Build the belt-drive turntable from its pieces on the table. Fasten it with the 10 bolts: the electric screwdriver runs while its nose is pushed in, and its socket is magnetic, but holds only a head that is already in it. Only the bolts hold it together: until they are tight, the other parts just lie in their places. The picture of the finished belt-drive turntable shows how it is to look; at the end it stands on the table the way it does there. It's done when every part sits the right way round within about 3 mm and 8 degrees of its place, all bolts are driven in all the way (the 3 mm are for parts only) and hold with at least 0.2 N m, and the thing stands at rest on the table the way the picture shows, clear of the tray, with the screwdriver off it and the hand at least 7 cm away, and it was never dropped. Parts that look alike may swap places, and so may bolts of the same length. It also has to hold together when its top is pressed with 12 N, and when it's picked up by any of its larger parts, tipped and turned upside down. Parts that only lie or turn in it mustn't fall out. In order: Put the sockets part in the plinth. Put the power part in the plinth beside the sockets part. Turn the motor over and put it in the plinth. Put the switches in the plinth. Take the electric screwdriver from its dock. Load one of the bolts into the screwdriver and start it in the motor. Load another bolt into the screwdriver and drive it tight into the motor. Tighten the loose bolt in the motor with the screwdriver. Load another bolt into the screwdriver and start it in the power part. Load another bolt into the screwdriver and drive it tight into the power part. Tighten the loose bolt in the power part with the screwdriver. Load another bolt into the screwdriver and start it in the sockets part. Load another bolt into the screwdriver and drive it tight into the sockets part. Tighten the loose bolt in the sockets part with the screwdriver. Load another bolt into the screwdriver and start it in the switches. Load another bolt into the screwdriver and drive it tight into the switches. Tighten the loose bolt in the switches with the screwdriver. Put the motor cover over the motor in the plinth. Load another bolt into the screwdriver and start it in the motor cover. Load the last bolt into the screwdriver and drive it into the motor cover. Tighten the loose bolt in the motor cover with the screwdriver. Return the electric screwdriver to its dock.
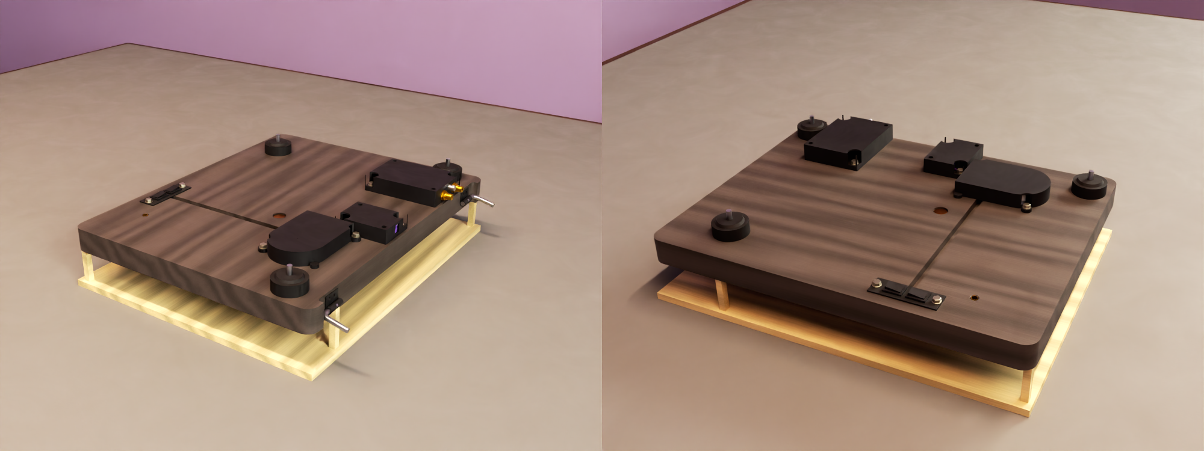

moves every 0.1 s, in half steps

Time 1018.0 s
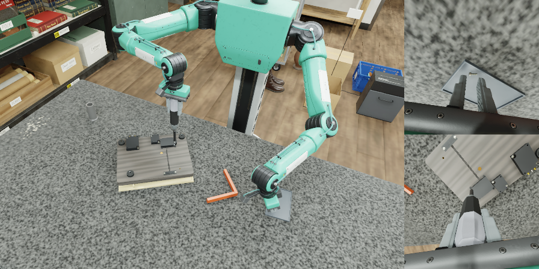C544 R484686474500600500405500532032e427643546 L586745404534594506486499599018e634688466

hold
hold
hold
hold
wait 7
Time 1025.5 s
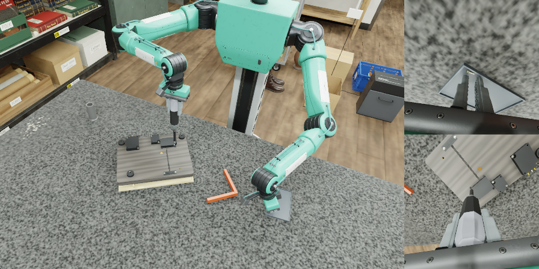C544 R484686474500600500405500532032e427643546 L586747404533594507484499599011e633689466

L502486502501516504500
L500492500501522506500
L502496500501528506500
L502496500501530506500
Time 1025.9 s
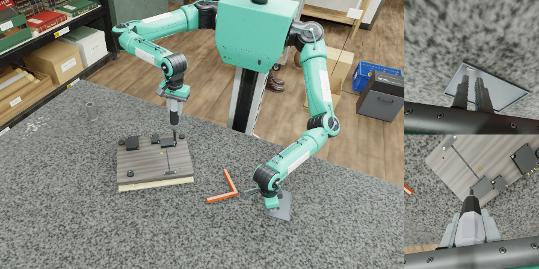C544 R484686474500600500405500532032e427643546 L586746404531595502499498600011e637688466

L504496501501532506500
L504498501501534506500
L502498502501536504500
L502498500499538504500
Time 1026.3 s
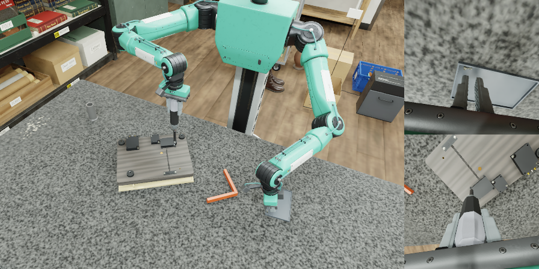C544 R484686474500600500405500532032e427643546 L587746403527596497520497598011e642688467

L502496500499538504500
L502498502499538504500e522490499
L502498502498538502500
L502498500498538502500
